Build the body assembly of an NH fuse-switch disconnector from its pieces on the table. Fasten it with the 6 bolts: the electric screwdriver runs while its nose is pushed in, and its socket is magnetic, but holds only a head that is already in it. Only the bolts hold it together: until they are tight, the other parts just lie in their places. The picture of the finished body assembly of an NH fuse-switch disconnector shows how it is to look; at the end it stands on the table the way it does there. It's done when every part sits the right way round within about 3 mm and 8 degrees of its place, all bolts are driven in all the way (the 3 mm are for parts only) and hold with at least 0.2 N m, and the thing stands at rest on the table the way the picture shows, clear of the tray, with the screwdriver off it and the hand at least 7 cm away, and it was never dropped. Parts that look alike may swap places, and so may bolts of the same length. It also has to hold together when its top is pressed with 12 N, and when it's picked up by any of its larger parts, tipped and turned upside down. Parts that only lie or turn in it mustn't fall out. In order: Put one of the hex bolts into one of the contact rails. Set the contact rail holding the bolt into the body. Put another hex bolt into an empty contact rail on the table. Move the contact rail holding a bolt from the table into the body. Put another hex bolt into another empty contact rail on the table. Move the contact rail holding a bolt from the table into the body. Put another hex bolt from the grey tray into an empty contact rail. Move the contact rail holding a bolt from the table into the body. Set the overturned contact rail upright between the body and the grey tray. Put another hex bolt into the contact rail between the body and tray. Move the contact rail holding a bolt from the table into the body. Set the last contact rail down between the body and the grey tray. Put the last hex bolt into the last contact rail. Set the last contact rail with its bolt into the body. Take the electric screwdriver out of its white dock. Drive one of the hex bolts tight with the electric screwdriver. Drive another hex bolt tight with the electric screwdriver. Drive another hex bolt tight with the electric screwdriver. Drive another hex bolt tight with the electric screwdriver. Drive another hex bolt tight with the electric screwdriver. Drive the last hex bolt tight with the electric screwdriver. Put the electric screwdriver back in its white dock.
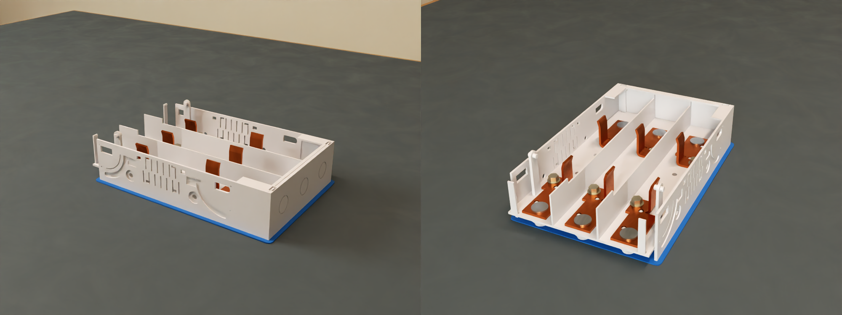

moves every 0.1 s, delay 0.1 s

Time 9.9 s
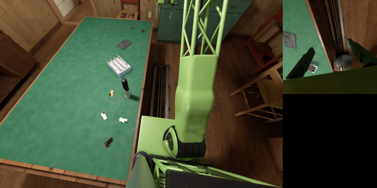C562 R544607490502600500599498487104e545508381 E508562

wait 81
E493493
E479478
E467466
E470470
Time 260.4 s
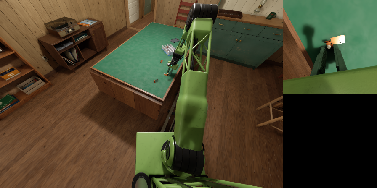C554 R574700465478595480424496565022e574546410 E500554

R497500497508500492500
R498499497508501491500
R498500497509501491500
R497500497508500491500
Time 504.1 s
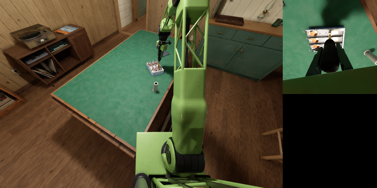C554 R545652478501600500551499414037e545515391 E500554

R498508499
R500507500
R500506500
R500507500
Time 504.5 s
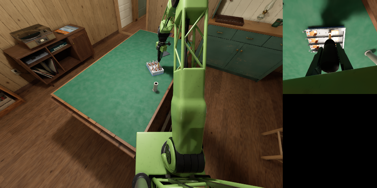C554 R545655478501600500551499414037e544517392 E500554

hold
R500506500
hold
R500506500
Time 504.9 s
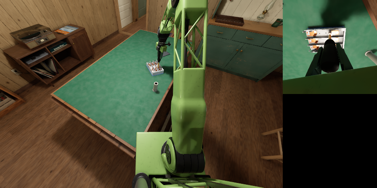C554 R545655478502600500551499414037e544517392 E500554

R500506500
R500507500
hold
hold
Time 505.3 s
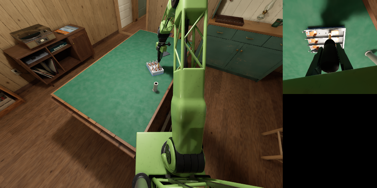C554 R545656479502600500551499414037e544517392 E500554

hold
hold
hold
R500506500
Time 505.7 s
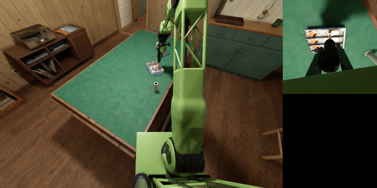C554 R545656478502600500551499414037e544517392 E500554

R500506500
R500506500
R500507500
hold
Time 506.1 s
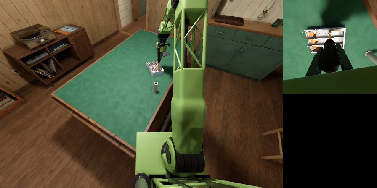C554 R545657478502600500551499414037e544518393 E500554

hold
R500505500
R500506500
hold
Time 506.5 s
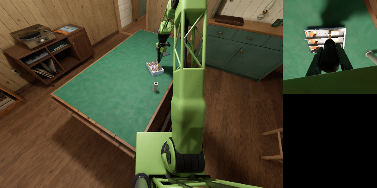C554 R545657478501600500551499414037e544518393 E500554

R500505500
R500506500
hold
R500506500
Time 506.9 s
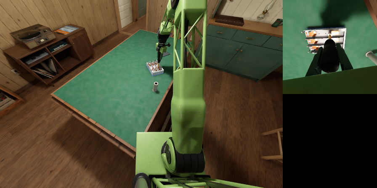C554 R545657479501600500551499414037e544518393 E500554

hold
R500506500
hold
R500507500
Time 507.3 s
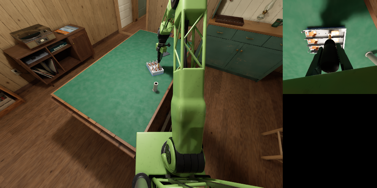C554 R545657479501600500551499414037e544518393 E500554

hold
hold
hold
hold
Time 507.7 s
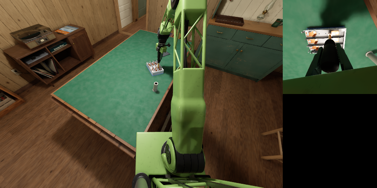C554 R545657479501600500551499414037e544518393 E500554

hold
hold
hold
hold
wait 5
